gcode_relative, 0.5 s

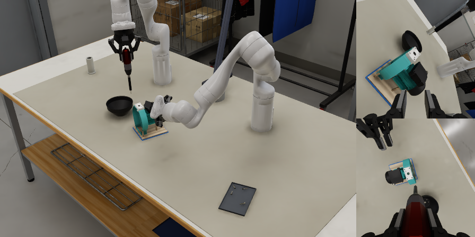R 462 -81 370, 0 1 -100, 83 -56 -1, 30. L 459 95 175, -30 -85 -44, -65 -15 75, 26. Camera 1416 1238 1095, -57 -61 -54, -71 70 -4

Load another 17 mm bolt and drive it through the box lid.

T1 G91 G1 X2.9 Y-103.5 Z7.2 A0.0 B0.0 C0.0 S19.2
T2 G91 G1 X-11.4 Y-20.2 Z2.9 A22.0 B17.5 C20.5 S36.7
